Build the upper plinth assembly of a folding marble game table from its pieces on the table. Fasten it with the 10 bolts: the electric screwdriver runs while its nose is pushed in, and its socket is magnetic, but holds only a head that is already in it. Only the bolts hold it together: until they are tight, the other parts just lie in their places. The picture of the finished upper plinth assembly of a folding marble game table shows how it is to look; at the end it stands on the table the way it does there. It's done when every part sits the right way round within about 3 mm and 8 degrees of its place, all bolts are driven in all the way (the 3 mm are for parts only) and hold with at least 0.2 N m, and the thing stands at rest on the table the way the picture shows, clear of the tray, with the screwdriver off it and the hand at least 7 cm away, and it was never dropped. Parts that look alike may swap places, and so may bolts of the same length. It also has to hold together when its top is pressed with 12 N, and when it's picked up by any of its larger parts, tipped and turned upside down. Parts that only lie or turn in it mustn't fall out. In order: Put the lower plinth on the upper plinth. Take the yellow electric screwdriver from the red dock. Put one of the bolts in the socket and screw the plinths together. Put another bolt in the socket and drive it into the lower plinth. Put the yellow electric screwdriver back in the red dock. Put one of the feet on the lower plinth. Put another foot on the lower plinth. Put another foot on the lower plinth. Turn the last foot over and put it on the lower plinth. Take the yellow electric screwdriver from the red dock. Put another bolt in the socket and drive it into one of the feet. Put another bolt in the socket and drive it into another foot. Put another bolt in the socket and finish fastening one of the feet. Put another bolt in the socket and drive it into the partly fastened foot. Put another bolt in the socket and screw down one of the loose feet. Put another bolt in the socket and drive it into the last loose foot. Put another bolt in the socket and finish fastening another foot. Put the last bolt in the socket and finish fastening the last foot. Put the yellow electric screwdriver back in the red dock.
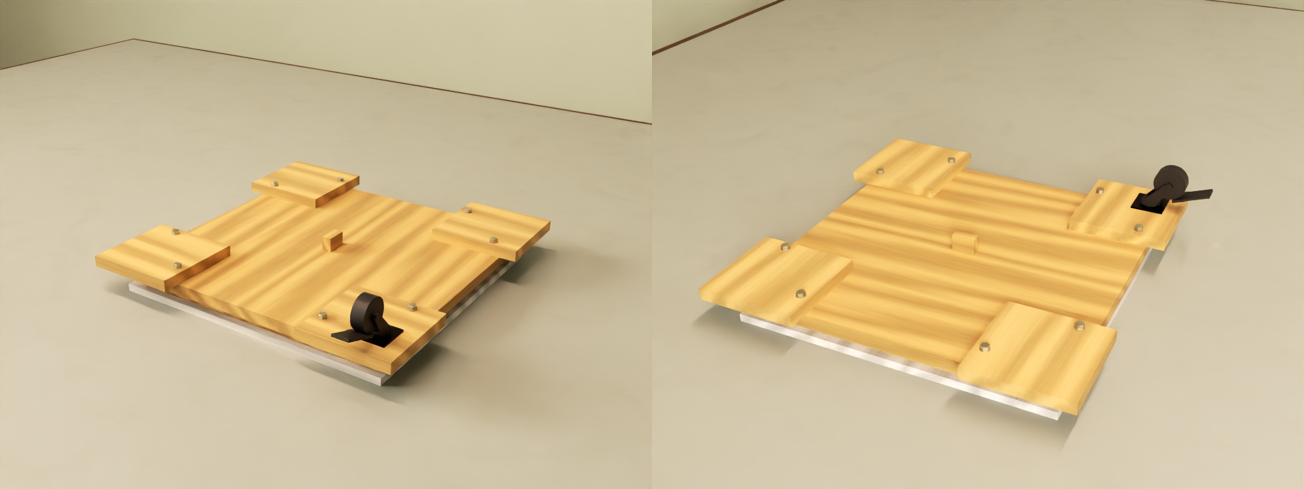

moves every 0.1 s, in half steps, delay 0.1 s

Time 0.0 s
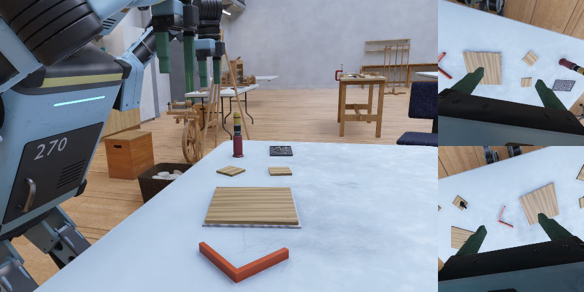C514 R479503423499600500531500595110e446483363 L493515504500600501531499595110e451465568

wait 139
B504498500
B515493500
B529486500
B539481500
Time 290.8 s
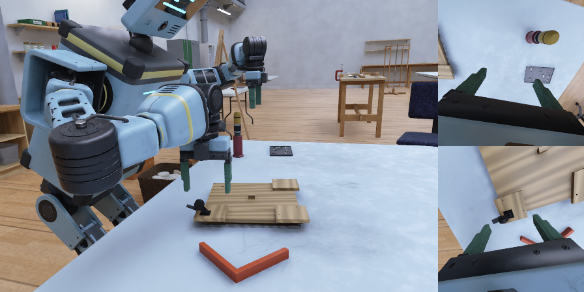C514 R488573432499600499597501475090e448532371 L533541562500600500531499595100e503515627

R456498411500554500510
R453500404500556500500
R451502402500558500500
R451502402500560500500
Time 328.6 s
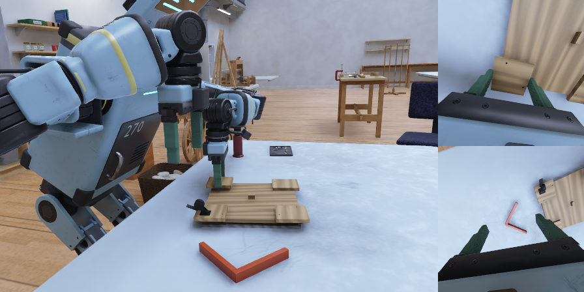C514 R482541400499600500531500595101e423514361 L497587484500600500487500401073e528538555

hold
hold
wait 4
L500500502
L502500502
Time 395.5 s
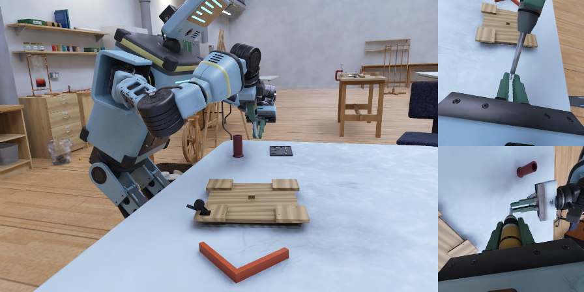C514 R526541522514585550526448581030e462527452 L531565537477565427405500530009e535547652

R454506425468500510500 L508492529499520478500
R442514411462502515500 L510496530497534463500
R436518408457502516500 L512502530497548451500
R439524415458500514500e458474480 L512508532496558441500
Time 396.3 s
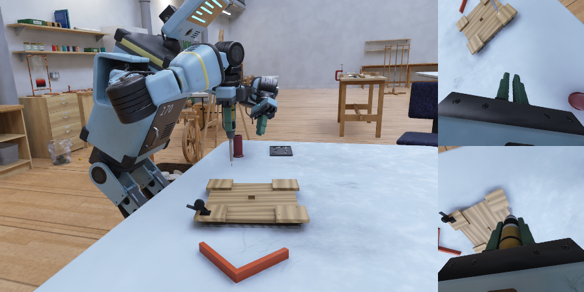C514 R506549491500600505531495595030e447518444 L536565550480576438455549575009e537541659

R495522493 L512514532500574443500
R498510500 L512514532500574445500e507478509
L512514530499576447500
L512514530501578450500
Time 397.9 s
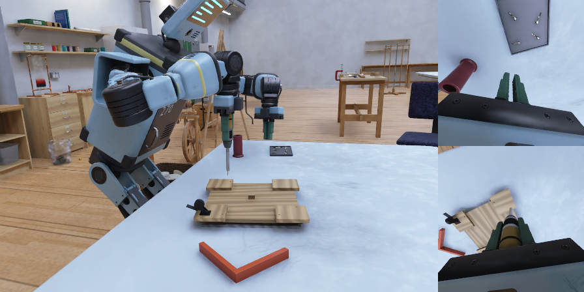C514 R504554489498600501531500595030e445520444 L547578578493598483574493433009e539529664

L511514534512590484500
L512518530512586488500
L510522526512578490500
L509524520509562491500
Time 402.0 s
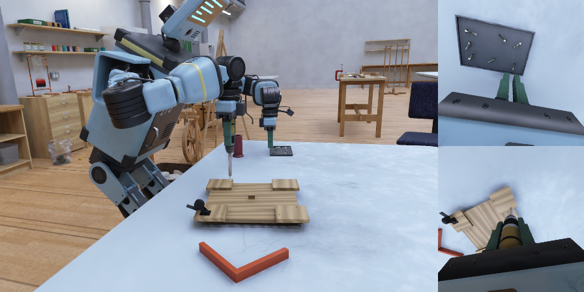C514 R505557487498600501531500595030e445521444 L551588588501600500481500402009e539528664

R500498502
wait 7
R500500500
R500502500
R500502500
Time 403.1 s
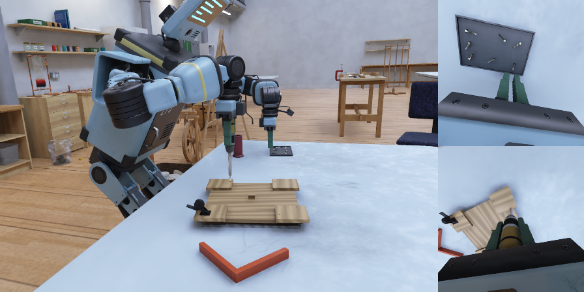C514 R505557487498600501531500595030e445521444 L551588588501600500481500402009e539528664

R500502500
R500502500
R500502500
R500504500
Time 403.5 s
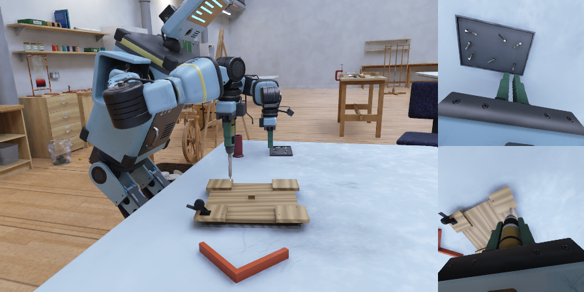C514 R505558487498600501531500595030e445521444 L551588588501600500481500402009e539528664

hold
R500502500
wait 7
Re505532505
Le502492498
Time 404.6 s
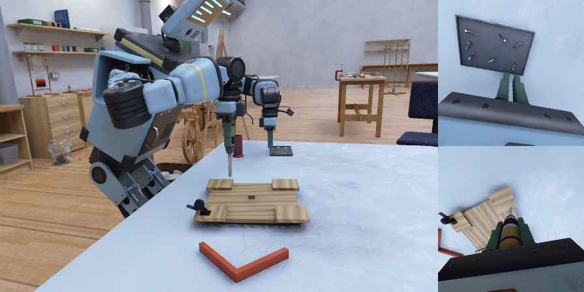C514 R505558487498600501531500595030e445521444 L551588588501600500481500402009e539528664

hold
R502498500500500498500
L498502500
R500498500
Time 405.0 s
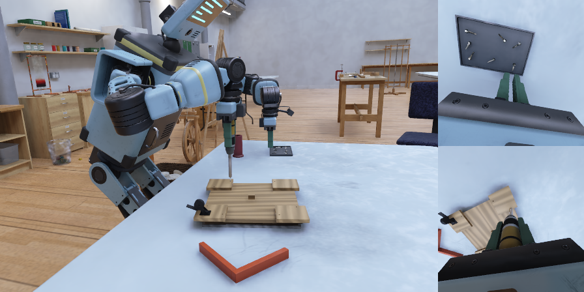C514 R505559487498600501531500595030e445525445 L551588588501600500481500402009e539527664

R500502500
R500508500
R500510500
R500508500
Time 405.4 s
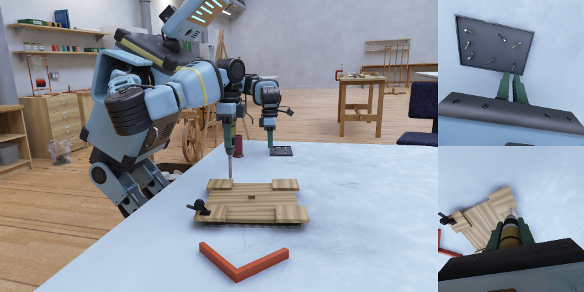C514 R505560487498600501531500595030e445525445 L551588588501600500481500402009e539527664

R500508500
R500510500
hold
R500506498
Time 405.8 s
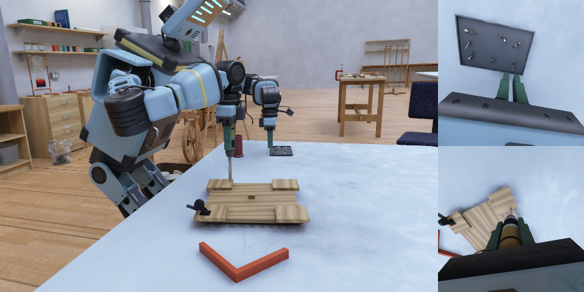C514 R505561487498600501531500595030e445526445 L551588588501600500481500402009e539527664

R502506498
hold
R502508500
R502508502
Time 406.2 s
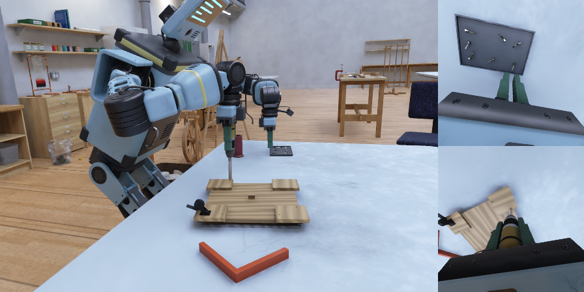C514 R505561487498600501531500595030e445526445 L551588588501600500481500402009e539527664

hold
hold
R500508502
hold
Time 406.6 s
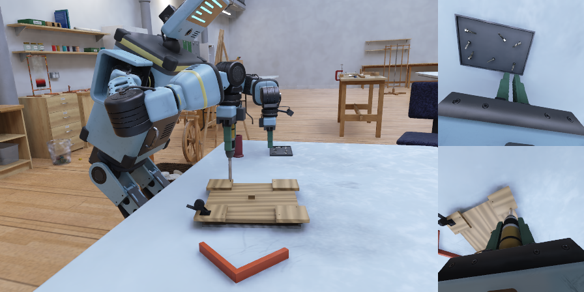C514 R505561487498600501531500595030e445526445 L551588588501600500481500402009e539527664

R498506502
R498508500
hold
R500508498
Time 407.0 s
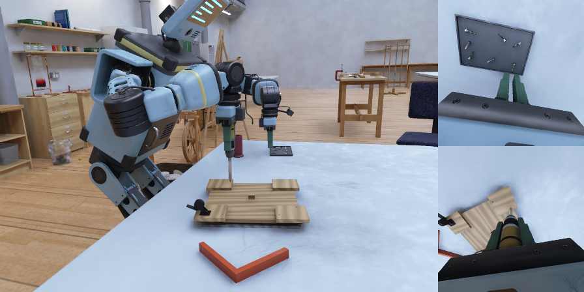C514 R505562487498600500531500595030e445526445 L551588588501600500481500402009e539527664

hold
hold
R502508500
hold
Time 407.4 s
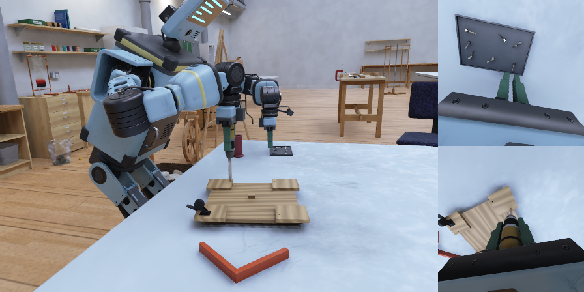C514 R505562487498600501531500595030e444526445 L551588588501600500481500402009e539527664

hold
hold
hold
hold
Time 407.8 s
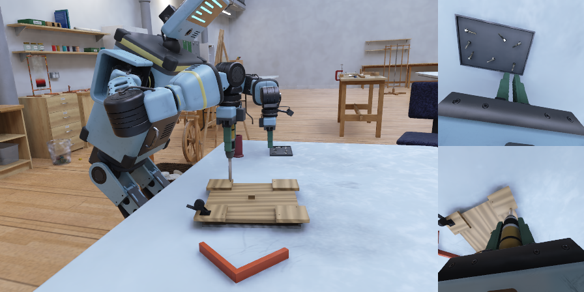C514 R505562487498600501531500595030e445526445 L551588588501600500481500402009e539527664

hold
hold
Re506552513
R500508500
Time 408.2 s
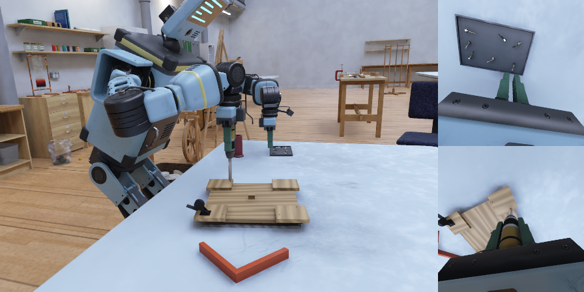C514 R505562487498600501531500595030e445526445 L551588588501600500481500402009e539527664

hold
hold
hold
hold
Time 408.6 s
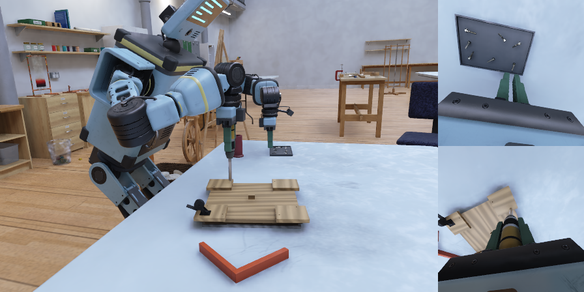C514 R505562487498600501531500595030e446532446 L551588588501600500481500402009e539527664

R502508500
hold
R500508500
R500508500
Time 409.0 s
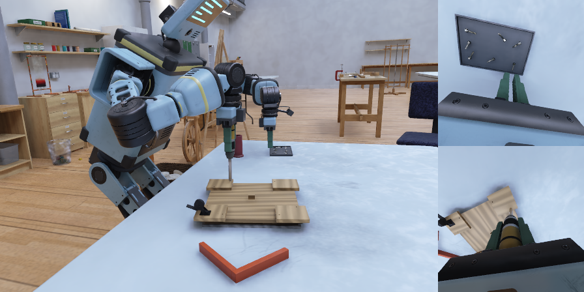C514 R505562487498600501531500595030e446532446 L551588588501600500481500402009e539527664

hold
hold
hold
R502508500
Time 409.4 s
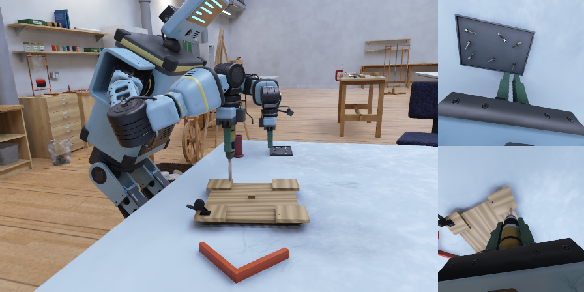C514 R505562487498600501531500595030e446532446 L551588588501600500481500402009e539527664

hold
R500508500
hold
R500508500
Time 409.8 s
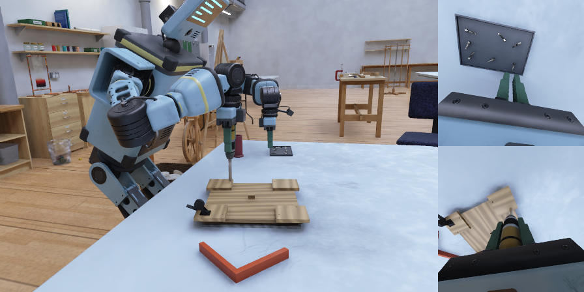C514 R505562487498600501531500595030e446532446 L551588588501600500481500402009e539527664

hold
hold
R502510500
hold
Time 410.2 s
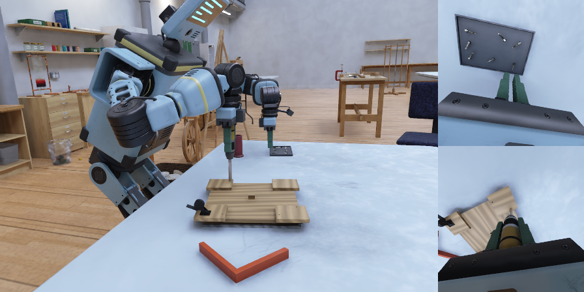C514 R505562487498600501531500595030e445532446 L551588588501600500481500402009e539527664

hold
hold
hold
hold
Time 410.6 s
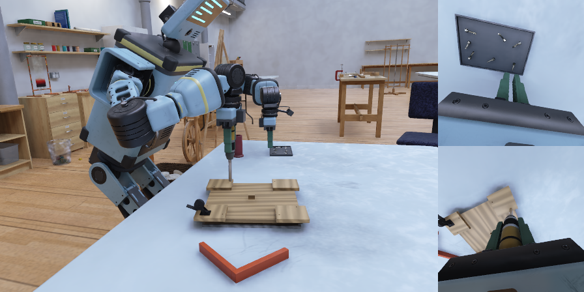C514 R505563487498600501531500595030e446533446 L551588588501600500481500402009e539527664

hold
hold
hold
hold
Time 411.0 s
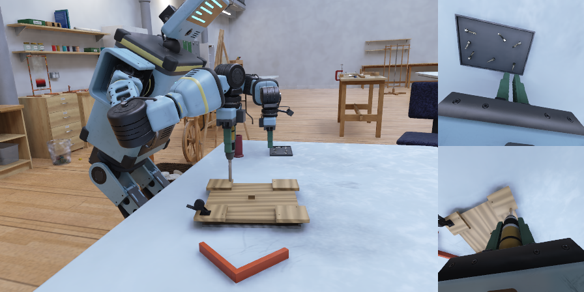C514 R505563487498600501531500595030e446533446 L551588588501600500481500402009e539527664

R500508500
hold
hold
hold
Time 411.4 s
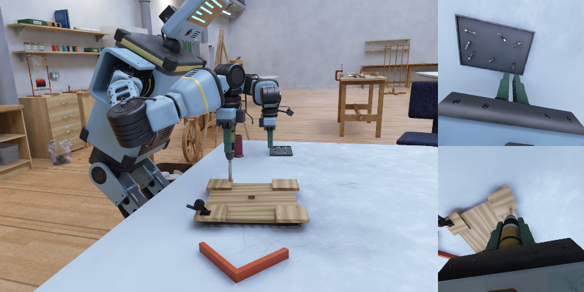C514 R505563487498600501531500595030e445533446 L551588588501600500481500402009e539527664

R502508500
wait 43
L504500503500496500500
L507500505500486500500
L513498510500472502500
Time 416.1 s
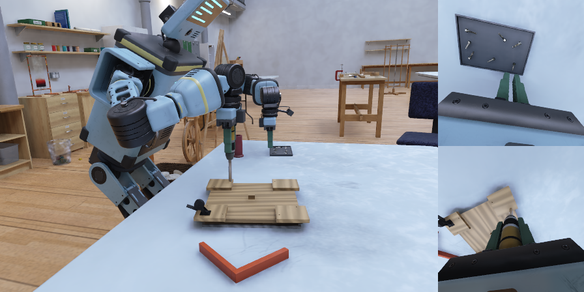C514 R505563487498600501531500595030e446533446 L551588588501600500482500402009e539527664

L518494515500458502500
L525490522500444500500
L531488527500432500500
L535490527500426500500
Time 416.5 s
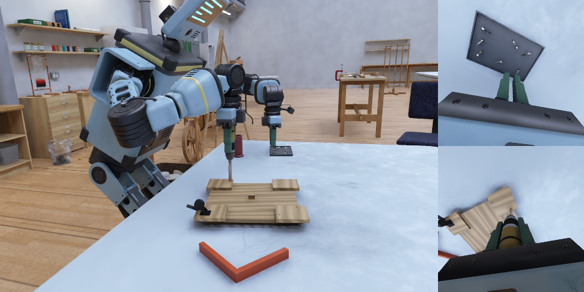C514 R505563487498600501531500595030e446533446 L555587592501600500512500401009e539527667

L536490527500426500500e496492516
L534492529502426500500
L534490529500424500500
L533494527500428500500
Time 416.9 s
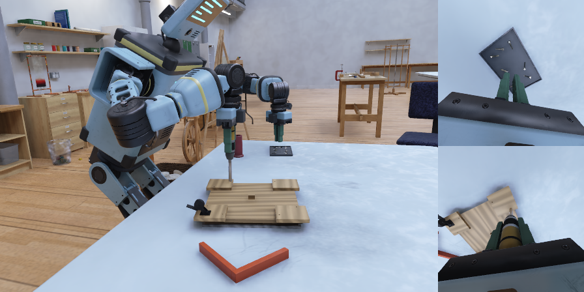C514 R505563487498600501531500595030e445532446 L562584598501600500562500422009e538526671

R500508500 L531498525500432500500
L523506520500442500500
L518516515500456500500e499502506
L513520510500474500500
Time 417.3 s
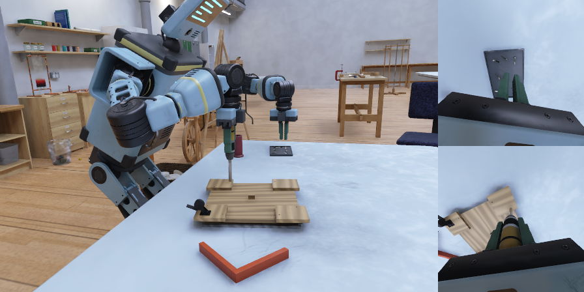C514 R505563487498600501531500595030e445532446 L568584603501600500592500462009e536527673

L507520505500488500500
L502514500500496500500
hold
L500502500
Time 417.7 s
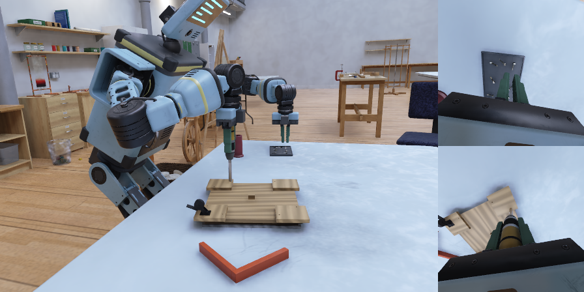C514 R505563487498600501531500595030e445533446 L570588605500600500597500474009e536528674

hold
hold
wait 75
L502504500
L504510503
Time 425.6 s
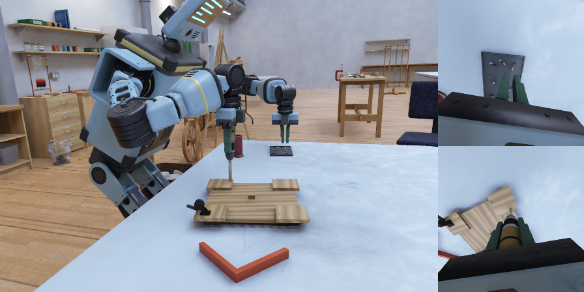C514 R505563487498600501531500595030e445533446 L570588605501600500596500474009e536528674

L503516505500502500500
L505520507
L505522509502502500500
L503518505
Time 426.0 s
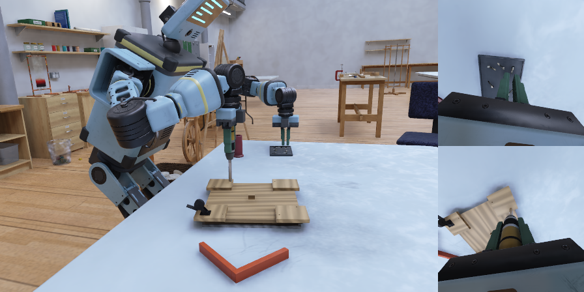C514 R505563487498600501531500595030e445533446 L571591606500600501596500473009e536530674

L502510500
hold
L500502500
hold
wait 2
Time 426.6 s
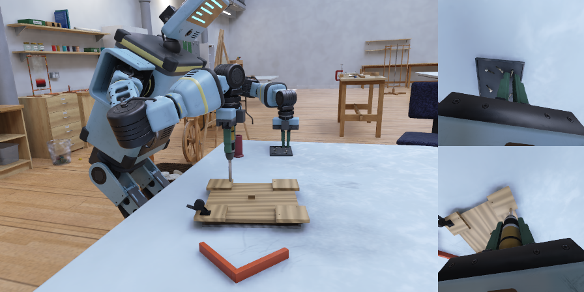C514 R505563487498600501531500595030e445533446 L571593606500600501596500472009e536531674

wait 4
L502504500
L502508500
L500512500
L500514498
L502512498
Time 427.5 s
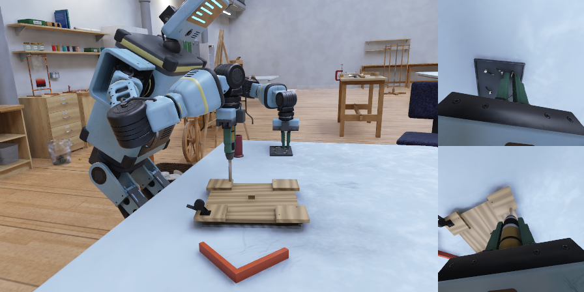C514 R505563487498600501531500595030e445533446 L571595607500600501596500472009e535531674

L500500500
R502510500
hold
hold
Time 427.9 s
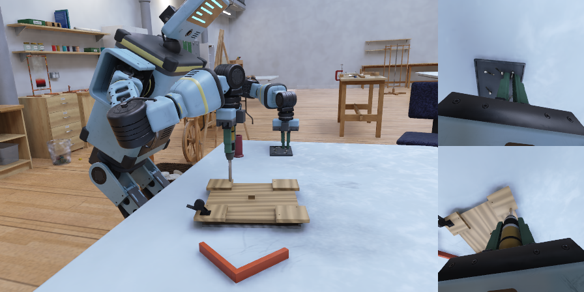C514 R505563487498600501531500595030e445533446 L571595607500600501596500472009e535531674

hold
hold
L502500498500500500491
hold
hold
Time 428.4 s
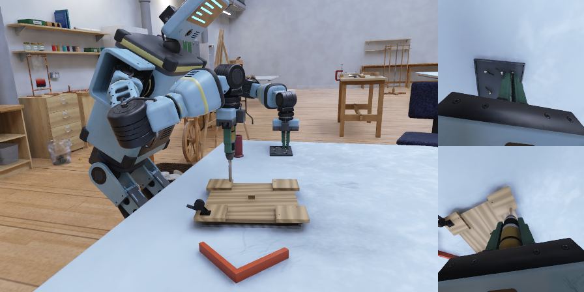C514 R505563487498600501531500595030e446533446 L571595607500600501596500472002e535531674

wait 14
R500510500
hold
R500510500
hold
R500512500
hold
hold
hold
hold
hold
hold
Re499512504
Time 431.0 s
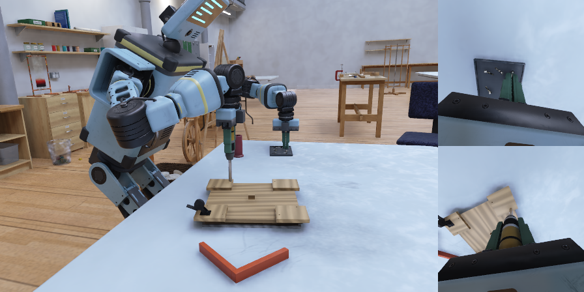C514 R505563487498600501531500595030e445533446 L571595607500600501596500472001e535531674

hold
hold
hold
hold
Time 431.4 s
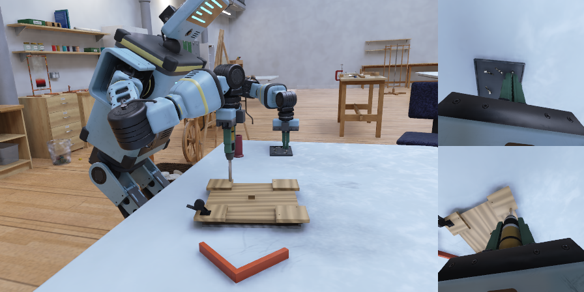C514 R505563487498600501531500595030e445534447 L571595607500600501596500472001e535531674

hold
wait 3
R502508500 L502496500
R502504500e498492498 L502488500
R500494500e499480494 L499476496498494500500
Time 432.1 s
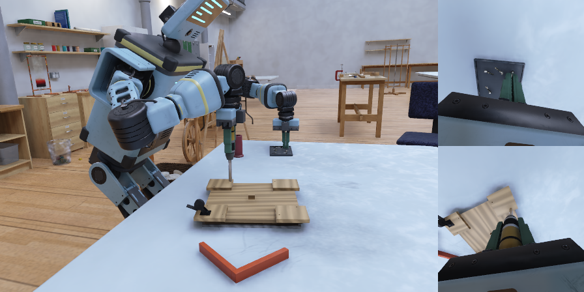C514 R505563487498600501531500595030e446534447 L571594607500600501596500472001e535531674

R500484500e497472492 L494466487496486501500
R500472502e501468492 L485464476493470505500
R503452507502500498500e507460495 L479462463489452508500
R510444518508500497500e513458496 L471470451486434512500
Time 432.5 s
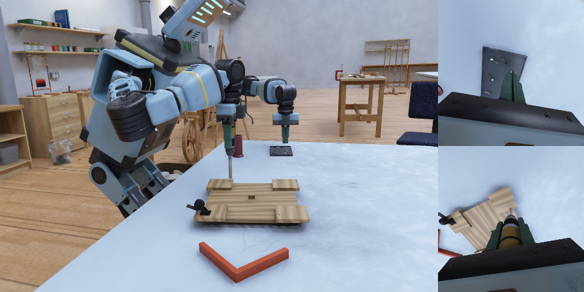C514 R505558488498600501531500595030e446529445 L569587603499600497599501489001e536529674

R520442531517500496500e514456498 L464476442482422516500
R528444546525500493500 L458484437481416520500
R538442562532500488500e527482508 L461482434483414522500
R544448573536498489500 L459488434484414528500
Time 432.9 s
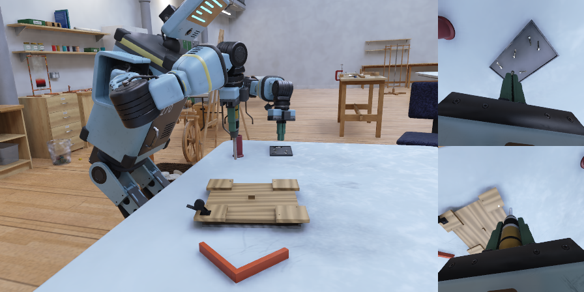C514 R510546496503599515531484594030e449520445 L561582590493598481589514544001e536531672

R550448578538498487500 L461484436485414532500
R548454577538498487500 L461482436485414536500e500516488
R541466568534500489500 L459484434486418538500
R533480555525500492500 L459484436488420541500
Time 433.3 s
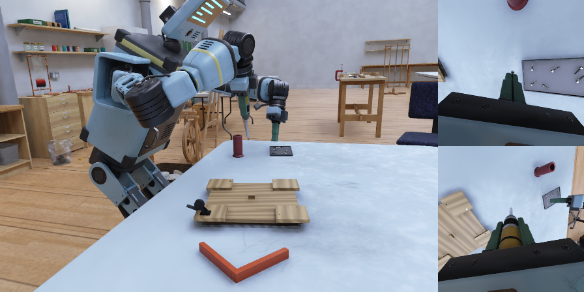C514 R520536512511590541527457586030e457521448 L553579576487593464540538584001e536535669

R524492542517500494500 L459480434490420545500
R514500526511500495500 L461480434491422549500
R506506515 L463478434490426553500e499520478
R501508506e498498500 L463480436492428555500
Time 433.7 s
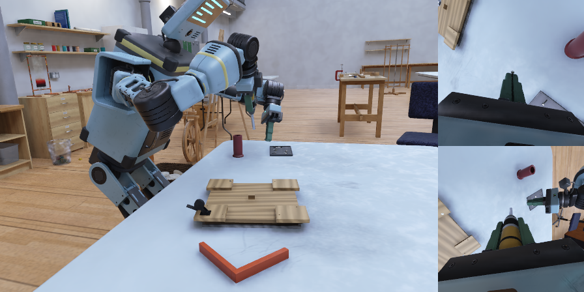C514 R525535520514585551525447581030e462524451 L544575561482584449473546585001e536540665

L462480438494430558500
L464482438495434560500
L464482438495438562500
L469480445496446554500
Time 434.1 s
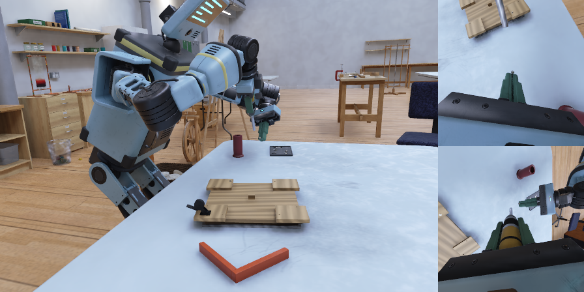C514 R525536520514585552525447581030e461524451 L536570548478573435421525555001e535545659

L474480456496458542500
L480482467498474528500
L489486480498486516500
L495492489
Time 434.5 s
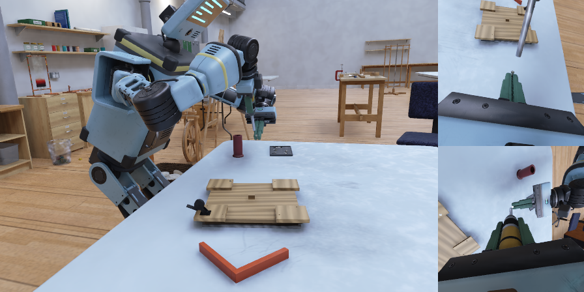C514 R525536520514585551525447581030e461524451 L531566539477565427405501531001e534549654

hold
hold
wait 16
R503508507
R508518513
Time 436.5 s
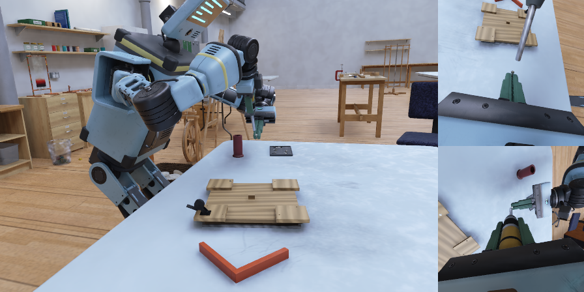C514 R525536520514585551525447581030e461524451 L531566538477564427405501530001e534550653

R510520516
R508514511
R503506507 L500498500
hold
